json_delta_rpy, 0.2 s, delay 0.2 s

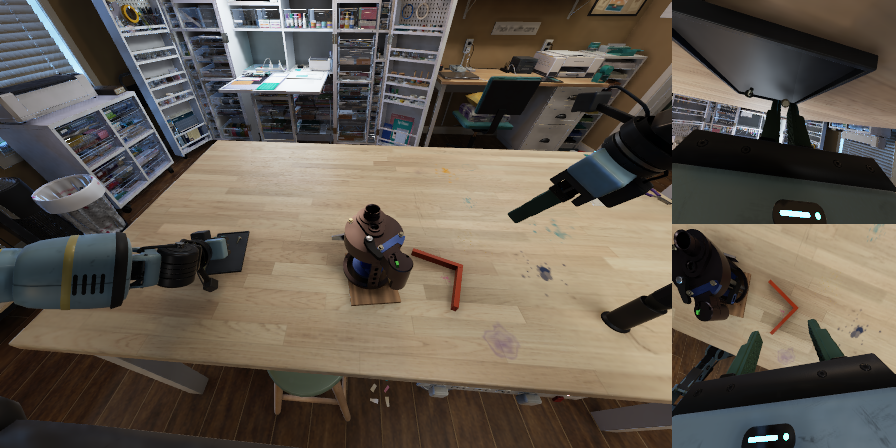R 521 -300 272, 31 22 -93, 57 -82 0, 64. L 610 378 25, 80 17 -57, -21 98 -1, 11. Base. Head 4 45. Camera 208 7 517, 71 5 -70, 8 -100 0

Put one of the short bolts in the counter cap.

{"right": {"position": {"x": -7.7, "y": -25.8, "z": 0.0}}, "left": {"position": {"x": -6.2, "y": -26.0, "z": 25.8}, "rotation": {"roll": -4.3, "pitch": 2.5, "yaw": 3.1}, "grip": 0.00}}
